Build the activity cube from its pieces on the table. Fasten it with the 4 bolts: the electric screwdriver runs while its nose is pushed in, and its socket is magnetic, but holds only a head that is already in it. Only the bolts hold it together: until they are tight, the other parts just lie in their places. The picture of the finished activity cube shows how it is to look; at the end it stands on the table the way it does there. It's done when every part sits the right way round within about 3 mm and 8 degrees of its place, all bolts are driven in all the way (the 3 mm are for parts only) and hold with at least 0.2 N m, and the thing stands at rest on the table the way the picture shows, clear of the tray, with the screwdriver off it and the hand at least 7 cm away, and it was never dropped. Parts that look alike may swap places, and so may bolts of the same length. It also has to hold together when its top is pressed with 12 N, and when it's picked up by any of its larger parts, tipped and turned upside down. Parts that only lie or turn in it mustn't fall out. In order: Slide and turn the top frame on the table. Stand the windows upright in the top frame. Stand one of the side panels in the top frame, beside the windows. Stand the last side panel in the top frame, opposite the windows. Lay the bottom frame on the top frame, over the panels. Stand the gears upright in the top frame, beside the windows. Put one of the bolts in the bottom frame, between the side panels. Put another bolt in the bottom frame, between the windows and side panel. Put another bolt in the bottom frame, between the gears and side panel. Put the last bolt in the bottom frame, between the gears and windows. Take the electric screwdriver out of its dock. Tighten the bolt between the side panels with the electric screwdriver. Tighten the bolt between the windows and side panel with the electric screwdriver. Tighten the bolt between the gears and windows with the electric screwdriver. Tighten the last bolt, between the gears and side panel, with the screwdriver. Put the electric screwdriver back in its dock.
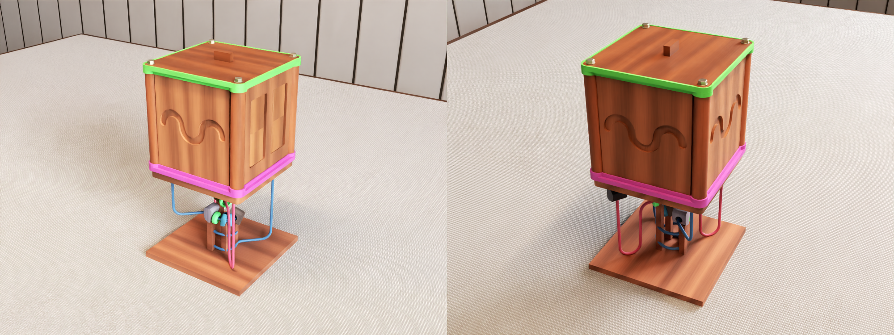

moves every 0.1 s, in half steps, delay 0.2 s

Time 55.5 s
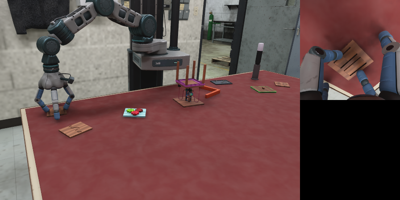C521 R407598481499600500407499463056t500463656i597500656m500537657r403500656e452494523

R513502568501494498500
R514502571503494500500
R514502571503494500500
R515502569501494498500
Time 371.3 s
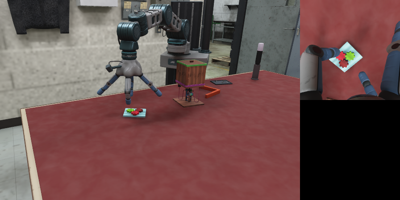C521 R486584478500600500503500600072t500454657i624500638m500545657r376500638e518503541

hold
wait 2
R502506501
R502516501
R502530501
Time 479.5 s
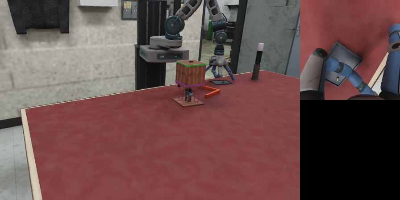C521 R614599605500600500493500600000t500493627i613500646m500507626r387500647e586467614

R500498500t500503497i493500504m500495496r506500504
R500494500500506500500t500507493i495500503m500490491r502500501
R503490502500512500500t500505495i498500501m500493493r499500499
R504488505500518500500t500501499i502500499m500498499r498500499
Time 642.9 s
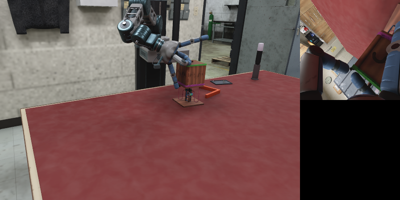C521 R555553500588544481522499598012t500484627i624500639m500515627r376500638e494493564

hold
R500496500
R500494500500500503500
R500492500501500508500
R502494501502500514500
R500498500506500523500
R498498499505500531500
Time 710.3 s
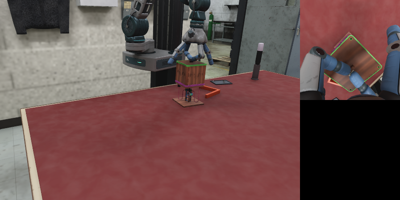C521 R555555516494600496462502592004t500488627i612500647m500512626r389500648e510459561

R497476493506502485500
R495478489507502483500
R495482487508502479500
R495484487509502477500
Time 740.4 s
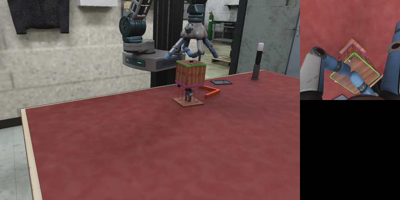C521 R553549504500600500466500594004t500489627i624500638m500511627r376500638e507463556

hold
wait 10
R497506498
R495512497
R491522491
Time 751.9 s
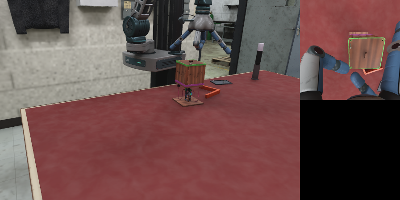C521 R561541506500600500540500592010t500485628i624500638m500515628r376500638e511461557

R486500500500454500500t500507494i493500506m500489490r507500506
R482508497500450500500i493500506m500492494r507500506
R482518497500450500500t500497504i504500496m500505506r499500499
R484528498500452500500t500497505m500506507r494500494
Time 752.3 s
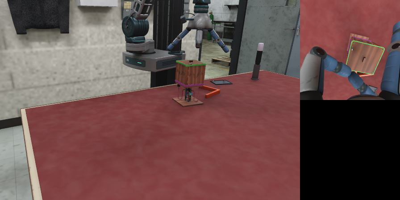C521 R559540506500600500518500598000t500490624i621500641m500509623r379500640e509461557

R486534500500454500500
R487532501500460500500
R492524501500472500500
R494514501500484500500
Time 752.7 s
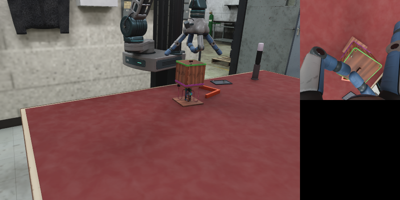C521 R555546506500600500477500597003t500489627i623500639m500511626r377500640e507461557

R499508502
R500502500
hold
hold
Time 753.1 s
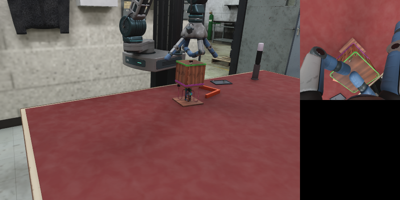C521 R554550506500600500463500593004t500489627i624500638m500512627r376500638e507462556

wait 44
R497506498
R495512497500498500500
R491520491501496498500
R490526490500496497500
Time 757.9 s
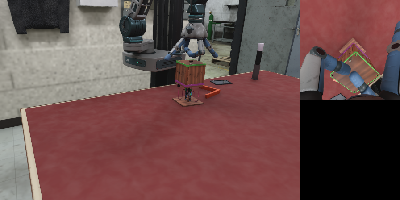C521 R554550506500600500463500593004t500489627i624500638m500512627r376500638e507462556

R490526490498496499500
R493520495
R498512499
R500506500
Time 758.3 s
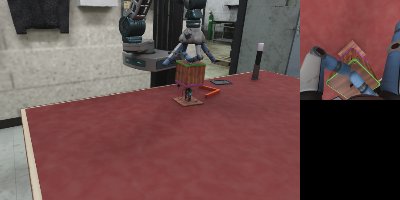C521 R552555504501600500461500592004t500489627i624500638m500512627r376500638e506463554

R500502500
hold
hold
hold
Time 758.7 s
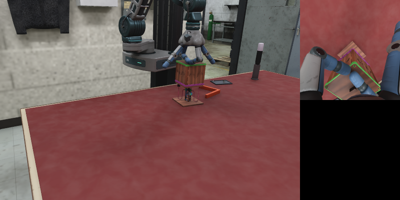C521 R552557504501600499460501592004t500489627i624500638m500512627r376500638e507464554

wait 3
R499500502
R499500502500502500500
R499500504500504500500
R499500504500504500500
R499500504500506500500
R497500505500510500500
R498500506500514500500
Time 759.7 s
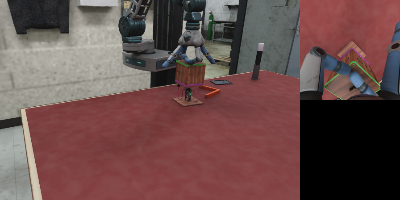C521 R551557504501600499462501593004t500489627i624500638m500512627r376500638e506464554

R498498506500516500500
R498498506500518500500
R498500506500518500500
R499500504500514500500
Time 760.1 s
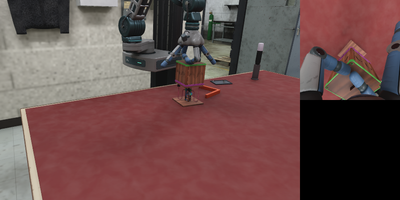C521 R551557505501600499471501596004t500489627i624500638m500512627r376500638e506463555

R499500502500508500500
R499500502500504500500
hold
hold
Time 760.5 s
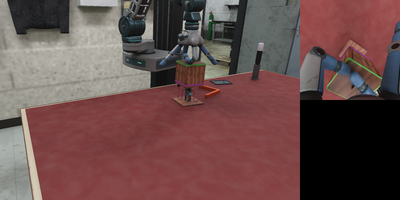C521 R551557506501600499481501598004t500489627i624500638m500512627r376500638e506463556

hold
Re507494500
hold
R503500500
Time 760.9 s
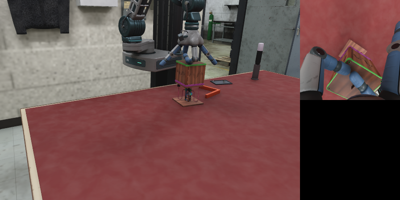C521 R551557506501600499482501598004t500489627i624500638m500512627r376500638e506463556

R500498497
R500494497
R501490498
R502484501
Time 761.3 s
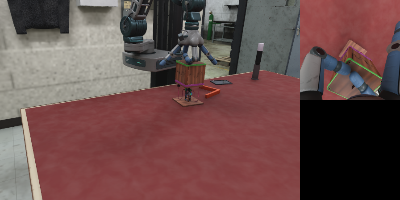C521 R551557506501600499482501598004t500489627i624500638m500512627r376500638e507462556

R502480504
R509476509
R512476511
R511482512
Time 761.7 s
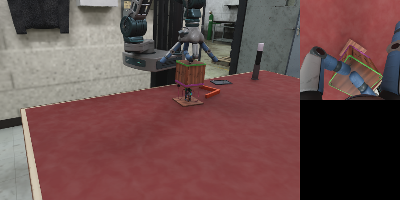C521 R551554506501600499482501598004t500489627i624500638m500512627r376500638e506461557

R507490507
R502494504
hold
hold
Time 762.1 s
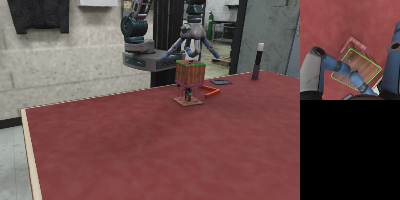C521 R554550508501600499482501598004t500489627i624500638m500512627r376500638e506460559

hold
hold
R500500500
hold
hold
hold
R500500500
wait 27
Rt500498500m500501500
R498504499500496500500
R496510495500490500500t500499500
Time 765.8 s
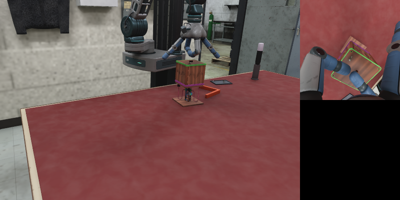C521 R553550508501600499482501598004t500489627i624500638m500512627r376500638e506460559

R493518493502482501500
R491524489502474501500
R491524489500474500500
R491520491500478500500
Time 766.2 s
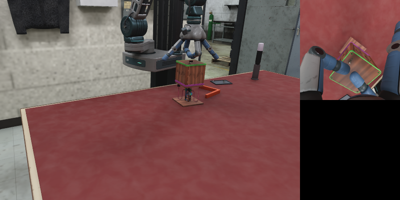C521 R553552507500600500474500597007t500487627i624500638m500513627r376500638e506461557

R493516495500486500500
R498512496
R500508500
R499506502
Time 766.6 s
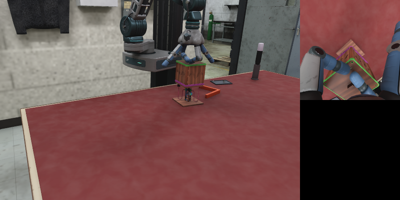C521 R551556506500600500459500591007t500487627i624500638m500513627r376500638e507462555

hold
hold
Rm500501501
hold
hold
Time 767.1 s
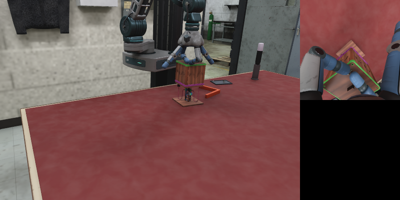C521 R551557505500600500459500591006t500487627i624500638m500512627r376500638e507463555

Rt500504501m500496501
hold
Rt500500501m500495501
Rt500500501m500500501
Rt500501500i499500501m500500499r501500501
Rm500501500
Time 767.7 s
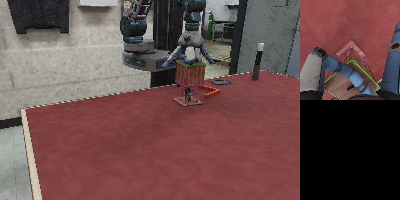C521 R551557505500600500459500591000t500491627i624500638m500509627r376500638e507463555

Rr502500501
Ri499500501r501500501
Rr502500502
Ri499500501r502500502
hold
Rr500500499
